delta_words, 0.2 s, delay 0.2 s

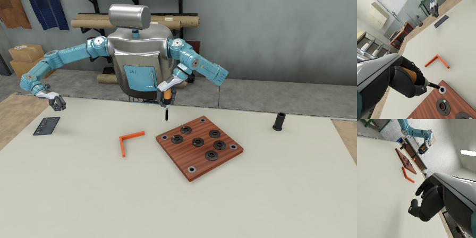R -641 679 927, 31 90 -31, 86 -40 -31, 5, tips 18 33 107, 18 61 108, 6 44 74. L -74 570 818, -5 99 -10, 91 9 41, 21, tips 16 -22 125, 25 -60 126, 7 -57 126. Base. Camera 1550, -2 63 78, 100 3 0

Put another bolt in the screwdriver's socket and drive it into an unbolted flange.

R left 86 down 24 away 22 tipaway 21 cw 20 close 1t500500501i500500500m500499500 L right 93 down 21 near 5 tipaway 1 ccw 16 tipright 2 close 15t502486497i498509497m499504498
